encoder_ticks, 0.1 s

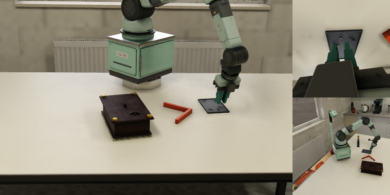R joints -2 61 -6 89 18 51 12, 466 -14 55, -30 16 -94, -46 -89 0, 17. Camera 1315 -1418 710, -62 69 -38, 74 68 2
2025,2743,1976,3056,2256,2624,2179,17

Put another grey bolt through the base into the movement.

2027,2751,1978,3055,2259,2615,2178,17
